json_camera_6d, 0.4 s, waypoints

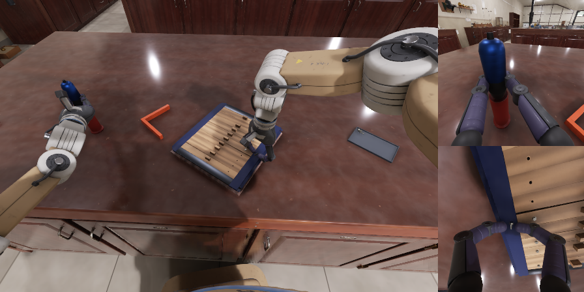R 125 31 654, 0 64 77, -63 -60 49, 13, tips 0 -15 129, 0 14 130. L -453 -164 657, -29 -65 70, 95 -25 16, 17, tips 0 -9 150, 0 -43 157. Base. Head -8 50. Camera 547, 0 -64 -77
{"right": {"position": [0.125, 0.031, 0.654], "rotation": [-0.774, 0.488, -0.404, -0.633, -0.596, 0.494], "gripper": 0.013, "thumb": [0.000, -0.015, 0.129], "index": [0.000, 0.014, 0.130]}, "left": {"position": [-0.453, -0.164, 0.657], "rotation": [-0.074, -0.714, -0.697, 0.954, -0.253, 0.158], "gripper": 0.017, "thumb": [0.000, -0.009, 0.150], "index": [0.000, -0.043, 0.157]}, "base": [0.000, 0.000, 0.000], "head": [-0.141, 0.874]}

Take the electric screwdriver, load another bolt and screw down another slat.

{"right": {"position": [0.125, 0.031, 0.655], "rotation": [-0.774, 0.488, -0.404, -0.634, -0.596, 0.494], "gripper": 0.000, "thumb": [0.000, -0.010, 0.127], "index": [0.000, 0.007, 0.127]}, "left": {"position": [-0.453, -0.164, 0.657], "rotation": [-0.074, -0.714, -0.696, 0.954, -0.254, 0.159], "gripper": 0.002, "thumb": [0.002, -0.060, 0.104], "index": [-0.002, 0.026, 0.139]}, "base": [0.000, 0.000, 0.000], "head": [-0.140, 0.874]}
